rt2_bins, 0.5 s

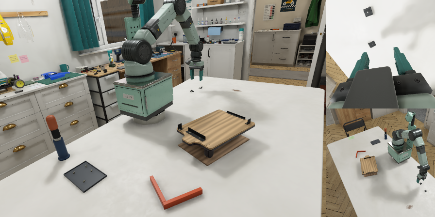R 56 488 108, 0 0 -100, 100 -4 0, 62. Camera 717 -763 517, -57 71 -41, 80 59 -8

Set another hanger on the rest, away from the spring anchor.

0 105 137 122 127 127 134 86
